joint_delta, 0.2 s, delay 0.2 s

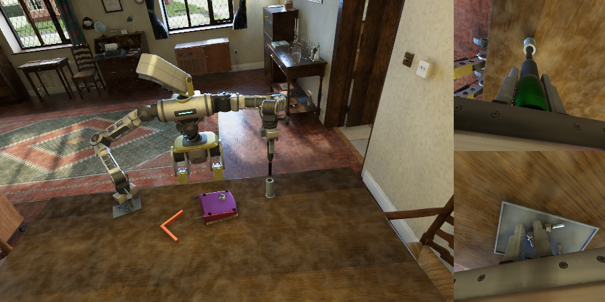R joints 25 70 -49 107 -115 75 -14, 353 -364 16, -1 0 -100, 72 -69 0, 15. L joints 90 72 -70 99 -87 110 -62, 409 389 305, 0 0 -100, 100 0 0, 35. Torso joints 414. Base. Camera 1372 162 987, -82 2 -57, 10 99 -11

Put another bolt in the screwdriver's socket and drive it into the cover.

R502568524558551512506501 L501500501500501502501465 B500500500
